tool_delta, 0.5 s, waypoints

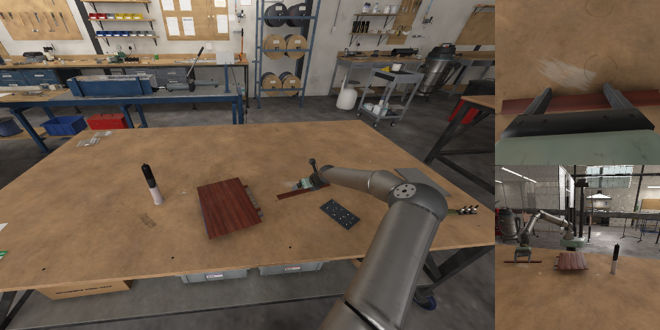R 294 676 722, -19 82 54, 94 0 33, 100. Base. Camera 1454, 0 60 80, 100 0 0

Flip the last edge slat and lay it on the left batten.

R459500474511500485500 B500500500
